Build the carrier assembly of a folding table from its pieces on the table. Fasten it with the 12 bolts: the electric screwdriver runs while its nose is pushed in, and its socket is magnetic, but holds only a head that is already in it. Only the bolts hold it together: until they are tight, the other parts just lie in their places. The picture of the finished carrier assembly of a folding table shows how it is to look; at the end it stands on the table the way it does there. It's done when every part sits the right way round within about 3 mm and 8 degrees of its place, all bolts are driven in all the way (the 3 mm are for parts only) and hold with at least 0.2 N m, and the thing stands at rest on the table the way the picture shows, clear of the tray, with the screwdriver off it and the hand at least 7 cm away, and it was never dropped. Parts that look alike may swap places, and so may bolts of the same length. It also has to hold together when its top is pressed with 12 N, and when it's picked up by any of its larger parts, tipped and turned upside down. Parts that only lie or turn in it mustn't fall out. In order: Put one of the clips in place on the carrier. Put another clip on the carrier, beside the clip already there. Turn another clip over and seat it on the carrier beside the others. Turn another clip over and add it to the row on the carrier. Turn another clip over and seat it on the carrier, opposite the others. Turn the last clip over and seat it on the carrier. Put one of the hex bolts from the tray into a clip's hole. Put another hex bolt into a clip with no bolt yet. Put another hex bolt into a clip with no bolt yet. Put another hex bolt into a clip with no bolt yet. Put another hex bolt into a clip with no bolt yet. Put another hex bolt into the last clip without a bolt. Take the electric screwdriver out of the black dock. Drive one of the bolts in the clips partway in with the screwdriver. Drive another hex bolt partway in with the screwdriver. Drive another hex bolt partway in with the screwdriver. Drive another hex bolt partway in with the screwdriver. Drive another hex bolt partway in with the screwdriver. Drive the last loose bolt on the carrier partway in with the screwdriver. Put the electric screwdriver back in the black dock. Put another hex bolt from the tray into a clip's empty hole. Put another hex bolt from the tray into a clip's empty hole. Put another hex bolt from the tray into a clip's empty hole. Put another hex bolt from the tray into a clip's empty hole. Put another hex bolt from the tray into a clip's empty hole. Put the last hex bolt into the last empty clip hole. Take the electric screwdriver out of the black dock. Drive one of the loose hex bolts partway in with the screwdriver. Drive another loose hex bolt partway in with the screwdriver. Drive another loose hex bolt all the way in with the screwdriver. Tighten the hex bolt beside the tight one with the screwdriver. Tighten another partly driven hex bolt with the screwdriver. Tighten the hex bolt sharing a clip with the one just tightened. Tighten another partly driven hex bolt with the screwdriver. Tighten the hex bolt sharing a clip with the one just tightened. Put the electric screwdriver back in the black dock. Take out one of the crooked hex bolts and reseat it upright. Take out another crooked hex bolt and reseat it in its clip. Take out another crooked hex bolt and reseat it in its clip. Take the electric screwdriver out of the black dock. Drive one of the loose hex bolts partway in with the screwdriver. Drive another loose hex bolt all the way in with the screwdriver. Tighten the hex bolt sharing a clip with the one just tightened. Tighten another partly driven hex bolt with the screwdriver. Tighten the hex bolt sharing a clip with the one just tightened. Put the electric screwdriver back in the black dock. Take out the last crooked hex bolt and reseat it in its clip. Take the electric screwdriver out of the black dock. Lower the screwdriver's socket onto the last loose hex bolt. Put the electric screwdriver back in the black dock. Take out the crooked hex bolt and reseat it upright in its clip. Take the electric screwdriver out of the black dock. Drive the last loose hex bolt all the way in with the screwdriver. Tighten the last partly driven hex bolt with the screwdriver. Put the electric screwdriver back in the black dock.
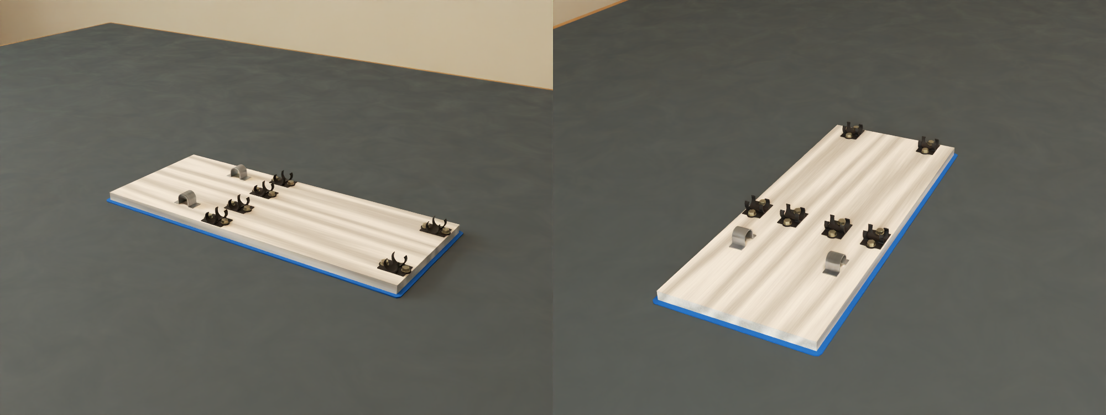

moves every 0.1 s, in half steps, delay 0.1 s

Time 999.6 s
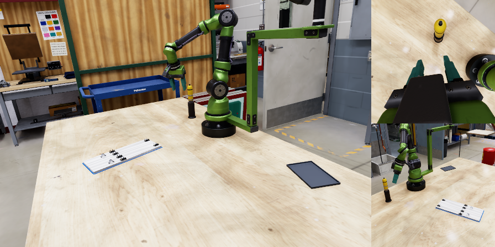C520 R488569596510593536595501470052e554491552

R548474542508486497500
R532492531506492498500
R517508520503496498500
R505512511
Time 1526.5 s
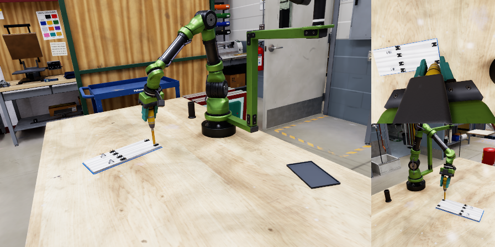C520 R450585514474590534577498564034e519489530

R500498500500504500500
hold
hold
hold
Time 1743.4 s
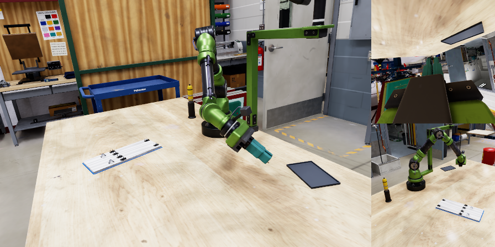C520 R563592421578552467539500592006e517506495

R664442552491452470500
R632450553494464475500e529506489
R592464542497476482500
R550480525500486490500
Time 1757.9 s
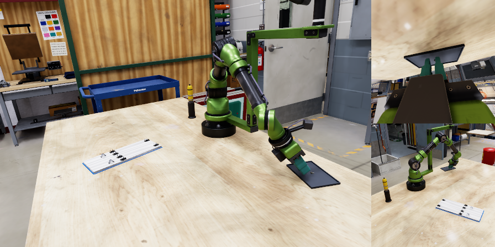C520 R586613431557582506490500600013e531516484

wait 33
R500500500500500497500
R503500500501498494500
R506500501501498487500
R511498502502498479500
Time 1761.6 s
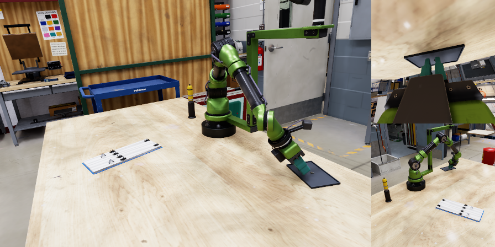C520 R586613431560580506489500599013e529517483

R512498503504500472500
R515498504504500468500
R516498505503498466500
R517498503503498466500
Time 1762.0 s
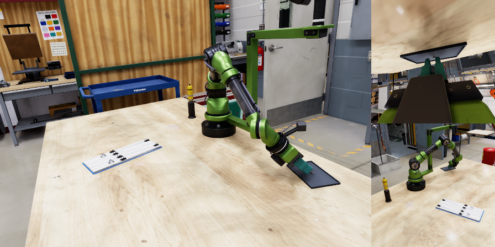C520 R589613432575566508489500599013e520524479

R517498503505498466500
R515498504505498466500
R512498503504498468500
R511500502503498473500
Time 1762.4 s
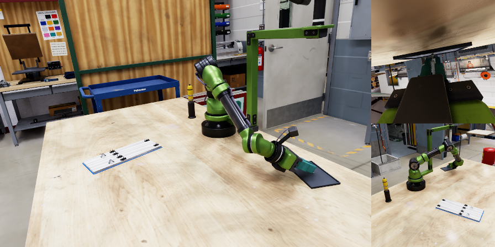C520 R593612433589545511487500599013e511535475

R508500501502500482500
R506500501502500489500
R501506502
R500508500
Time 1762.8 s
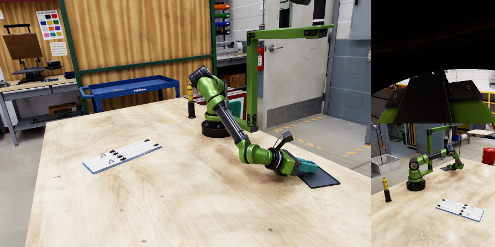C520 R594612433593533512487500599013e509540473

R500510500
R500508500
R500506500
hold
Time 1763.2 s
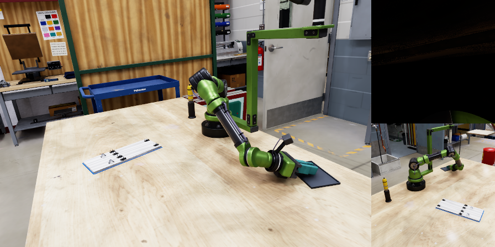C520 R594614433593533513487500599013e509542473

hold
R500500500
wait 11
R500500500500500500487
hold
hold
hold
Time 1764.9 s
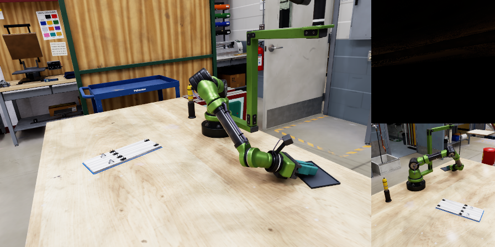C520 R594614433593534513487500599007e509542473

hold
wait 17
R500492500
R500484500
R497472500
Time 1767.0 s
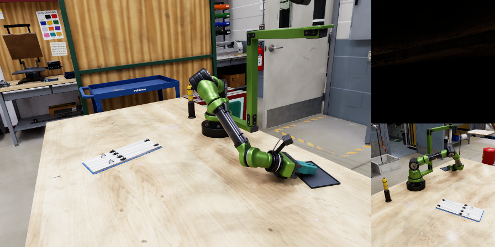C520 R594613433593534512487500599006e509540473

R490466500501504502500
R472474498499512506500
R450486496500522510500e478450531
R423494492501532514500
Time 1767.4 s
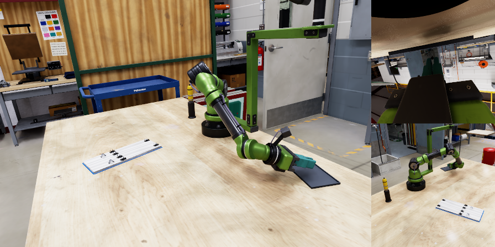C520 R590608433593536506493500600006e506532478

R403498489501538522500
R394500490502542523500
R394500490505544524500
R393500491508546521500
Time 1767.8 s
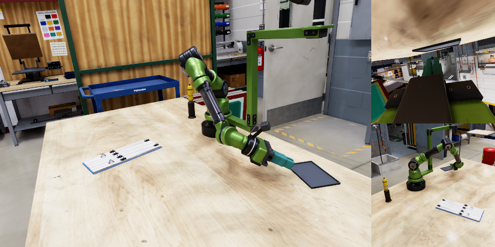C520 R569607431585550481522500597006e500518490

R393500491509546523500
R393498496511544522500
R394498497512544521500
R394498500514546519500
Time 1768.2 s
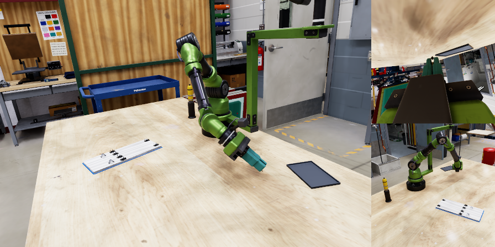C520 R546607429565564460553499585006e501507501

R395500502516546518500
R396500506517544517500
R397500508517544517500
R397500511518546514500
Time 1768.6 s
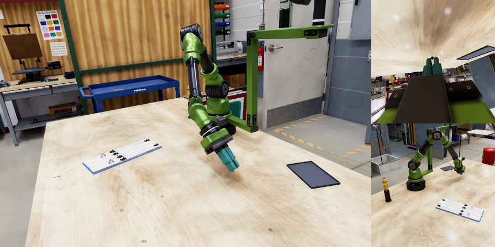C520 R524607430540577450578499562006e506501507

R397500515519546513500
R398500519521544512500
R399502524521544509500
R398502527523546508500
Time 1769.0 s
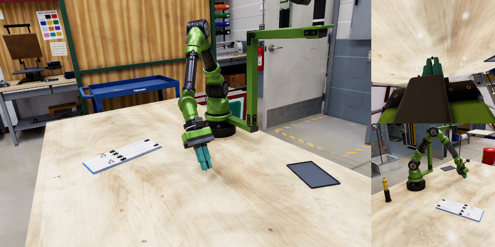C520 R502607434516587453594500533006e512498508

R399500531524546505500
R400500535522546504500
R400502540524548502500
R402500541523546501500
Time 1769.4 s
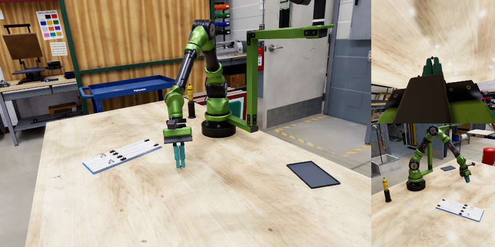C520 R480607441499594466600501500006e516500504

R402500546523546498500
R402502549522546496500
R400502550521546495500
R398500554521546492500
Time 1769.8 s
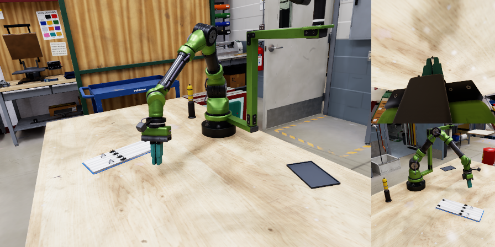C520 R459607451492598484594502466006e513506497

R402500556520546490500
R405502559520546490500
R412504559517544490500
R424504552513536491500
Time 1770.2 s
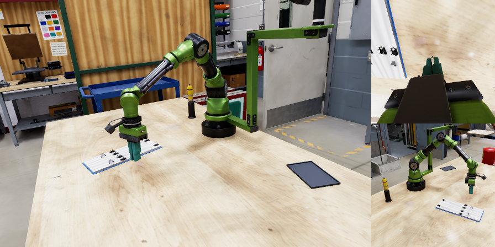C520 R438607463497600501577503436006e501516491

R439504542510528490500
R462510525505518494500
R481516511503510498500
R492516503
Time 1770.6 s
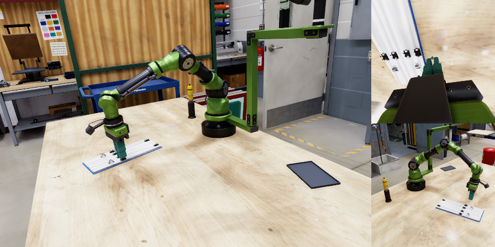C520 R427609471504600507564503424006e493523490

R498512501
R500506500
hold
hold
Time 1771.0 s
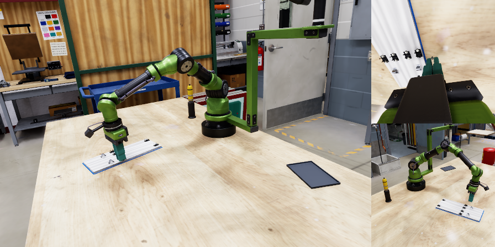C520 R426611471504600507564503423006e492524490

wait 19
R498500504
R493502510
R484502519
R479504525
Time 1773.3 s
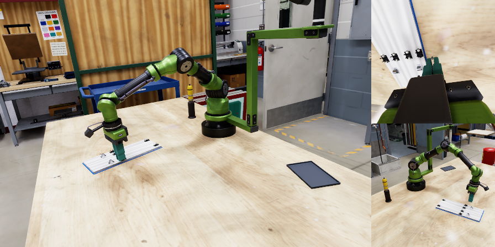C520 R425611472504600507564503423006e491524491

R477504529500498500500
R480506524
R487506517
R495508506
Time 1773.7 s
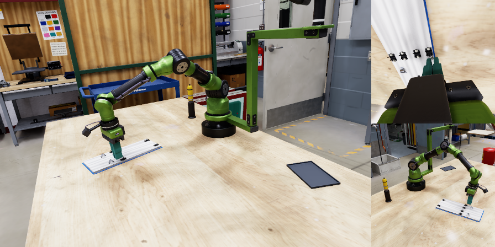C520 R421612477504600507565503424006e488525492

R497510502
R498512501
R500508500
hold
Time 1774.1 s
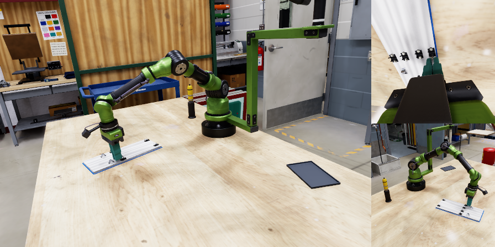C520 R420614478504600508565503424006e487526492

R502502499
hold
hold
hold
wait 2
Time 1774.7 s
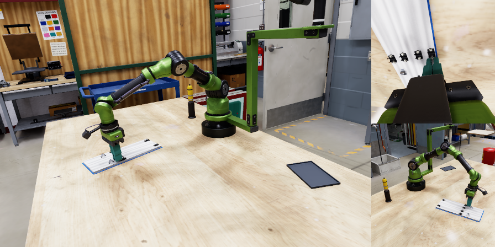C520 R420614478504600507565503424006e487526492

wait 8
R500500500500498500500
R500500500500494500500
R500500500500494500500
R500500500500494500500
R500502500
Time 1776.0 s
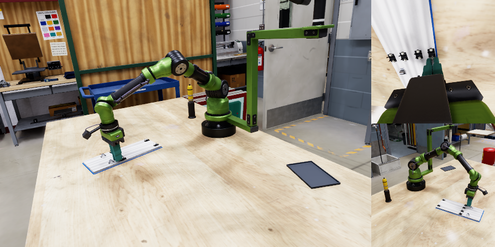C520 R420614478503600508568503426006e487526492

R500504500
R500506500
hold
hold
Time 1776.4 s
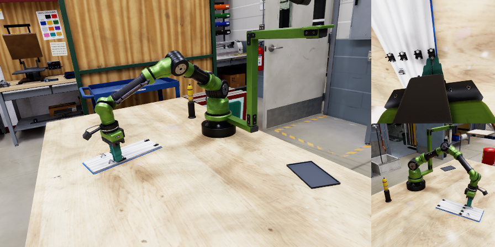C520 R420615478503600508568503427006e487526492

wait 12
R500500500500502500500
R498500501500506500500
R498500501500506500500
R498500501500506500500
R500502500
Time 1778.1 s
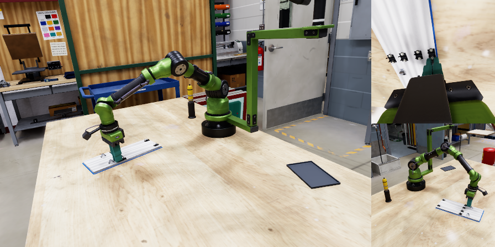C520 R420615478504600507565503425006e487526492

R500504500500502500500
R500506500
R500506500
hold
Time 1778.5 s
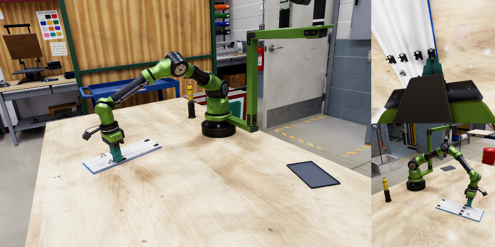C520 R420616478504600507564503423006e487527492

hold
hold
hold
hold
hold
hold
hold
hold
hold
R500504500
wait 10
R500502500500500500515
R500502500500500500507
hold
hold
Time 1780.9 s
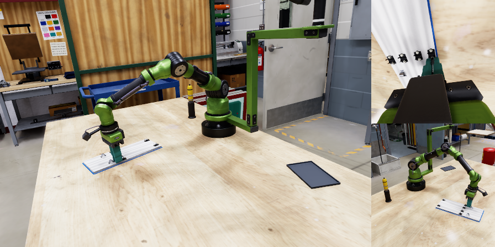C520 R420616478504600508564503423019e487527492

hold
R502498499
R502492499
R499486498
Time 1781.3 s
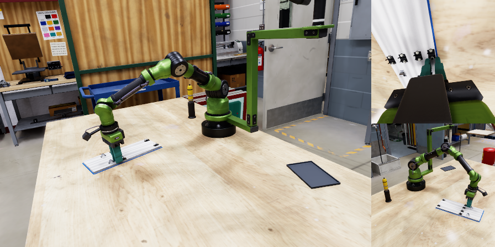C520 R420616478504600508564503423013e487527492

R497484500
R497488500
R498492501
R500496500
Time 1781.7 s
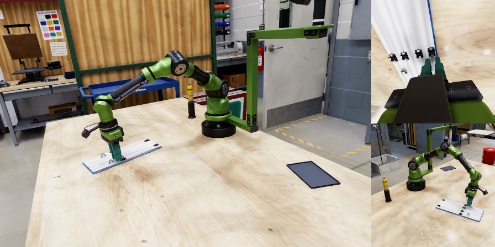C520 R420613478504600508564503423013e487526492

hold
hold
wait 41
R500494500
R500488500
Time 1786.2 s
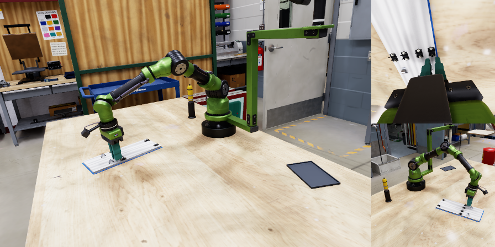C520 R420613478504600508564503423013e487526492

R501474502
R502464506
R504466522500496500500
R509472543502492499500
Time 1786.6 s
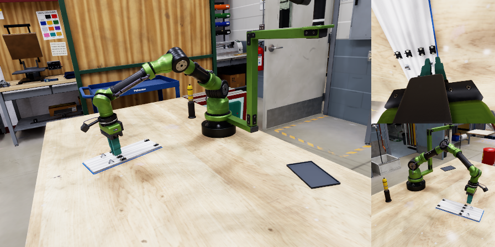C520 R420606480503600508565503424013e489522494

R514476571500486497500
R519476595500480497539
R521474608502478499500
R525474610502478499500
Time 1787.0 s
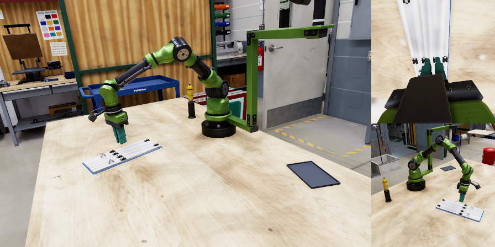C520 R424601499503600508574503433013e492511502

R526474612500478497500
R526474612500478497500
R528474611503480498500
R533476607503480498500
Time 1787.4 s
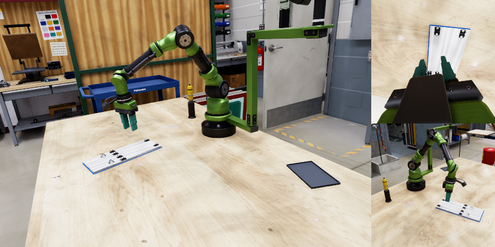C520 R430595522503599510584502446052e497501514

R538474603505480496500
R540472600505482496500
R542472596505484496500
R544472592505486496500
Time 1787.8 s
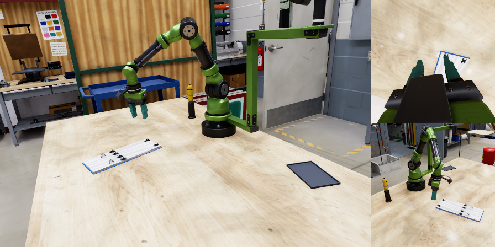C520 R438589544503599513591502458052e503494525

R547472589505486496500
R550472587506486495500
R554474582508488497500
R556474578508490497500
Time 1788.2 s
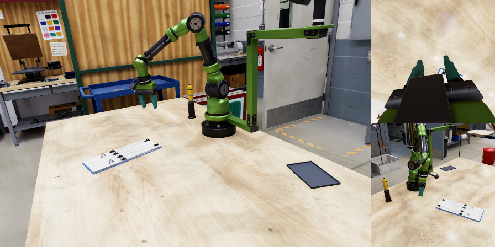C520 R449583563504598517595502468052e513489536

R558472574509492496500
R559472571509492496500
R561472567509494496500
R567472565511496495500
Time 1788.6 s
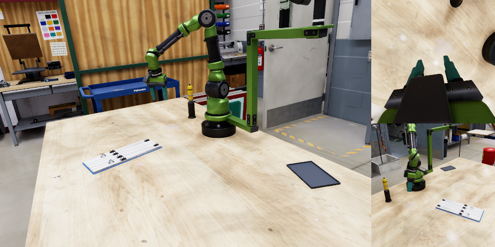C520 R462577578505597523597501474052e527487550

R569472561512496496500
R572472559512496496500
R573472556512498496500e585522542
R574472555512498496500
